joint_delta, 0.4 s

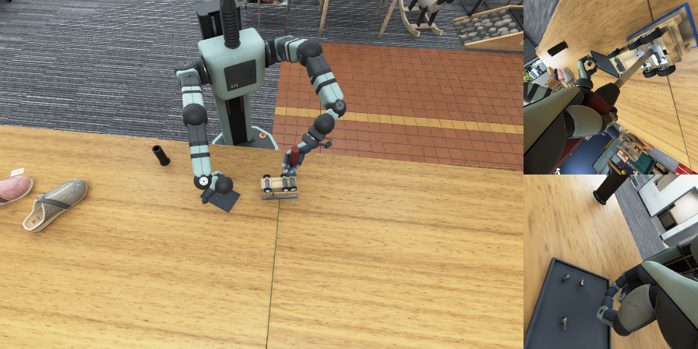R joints 105 7 -11 51 -68 -92 -130, 487 -270 20, -3 0 -100, -99 -10 3, 0, tips 14 34 90, 16 45 91, 6 36 58, -9 34 52. L joints 125 -2 -2 62 -59 -20 -120, 653 2 204, 78 -45 -42, 61 69 38, 0, tips 15 -53 99, 17 -66 106, 4 -34 102, -10 -49 102. Torso joints 605. Base. Camera 1013 -270 983, -45 18 -87, 40 92 -1

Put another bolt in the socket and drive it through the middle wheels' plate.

R501499499501498501501500t500501500i500499499m500500500r500500500 L518504505491494482520500t503473478i500508500m501507496r500499500 B500500500
